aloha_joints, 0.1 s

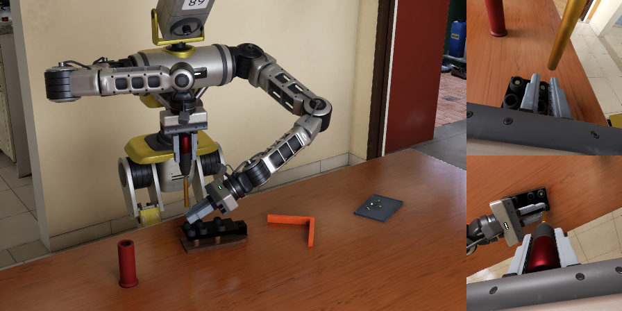R joints 107 38 -94 107 -75 92 76, 407 -126 252, 0 0 -100, -11 -99 0, 32. L joints 69 22 -99 87 -47 27 -73, 408 -116 77, -9 -88 -47, -99 11 0, 15. Torso joints 381. Base. Camera 1903 -668 916, -84 38 -39, 41 91 0
[1.198, 0.385, -1.727, 1.513, -0.826, 0.471, -1.271, 0.13, 1.859, 0.659, -1.633, 1.871, -1.317, 1.610, 1.319, 0.29, 0.381, 0.000, 0.000, 0.000]

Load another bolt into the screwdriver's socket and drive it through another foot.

[1.224, 0.450, -1.719, 1.568, -0.822, 0.495, -1.262, 0.13, 1.909, 0.645, -1.595, 1.827, -1.261, 1.673, 1.303, 0.20, 0.381, 0.000, 0.000, 0.000]
